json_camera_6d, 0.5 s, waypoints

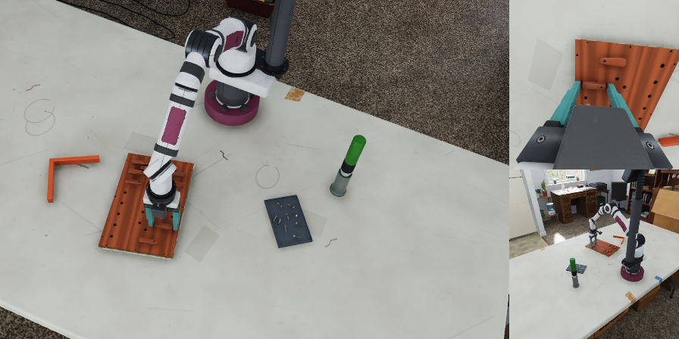R -234 139 1368, -11 57 82, -99 -16 -2, 53. Camera 1255, 11 -57 -82
{"arm": {"position": [-0.234, 0.139, 1.368], "rotation": [-0.123, 0.806, -0.579, -0.986, -0.163, -0.017], "gripper": 0.053}}

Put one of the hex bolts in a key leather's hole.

{"arm": {"position": [-0.157, 0.136, 1.348], "rotation": [-0.463, 0.733, -0.498, -0.883, -0.335, 0.329], "gripper": 0.021}}
